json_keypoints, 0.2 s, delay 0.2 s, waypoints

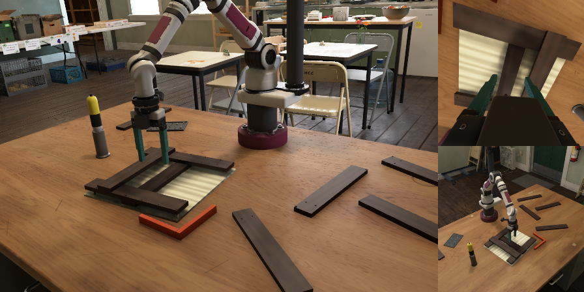R 428 -76 86, 0 -1 -100, 31 -95 1, 62. Camera 1049 673 506, -71 -59 -38, -62 78 -7
{"arm": {"points": [427.7, -74.5, 206.3, 415.7, -36.6, 85.9, 440.7, -114.7, 86.7]}}

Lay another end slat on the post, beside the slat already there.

{"arm": {"points": [435.2, -21.6, 212.0, 419.0, 16.4, 92.1, 451.4, -58.9, 91.9]}}
